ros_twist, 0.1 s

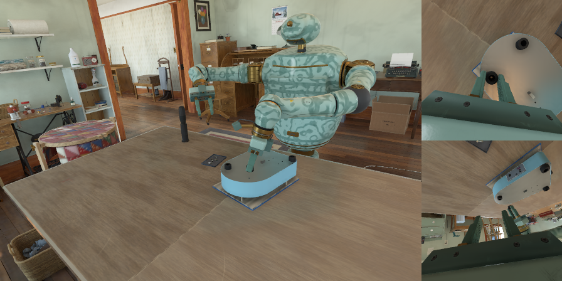R 521 -251 261, 46 54 -71, -76 65 0, 44. L 646 43 135, 12 -27 -96, -92 -39 -1, 26. Base. Camera 1293 436 535, -70 -61 -37, -63 77 -8

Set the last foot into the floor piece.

right_twist: {linear: {x: 0.000, y: 0.000, z: 0.000}, angular: {x: 0.00, y: 0.00, z: 0.00}}
right_gripper: {position: 0.044}
left_twist: {linear: {x: -0.007, y: 0.001, z: -0.062}, angular: {x: 0.00, y: 0.00, z: 0.00}}
left_gripper: {position: 0.016}
cmd_vel: {linear: {x: 0.000, y: 0.000}, angular: {z: 0.00}}
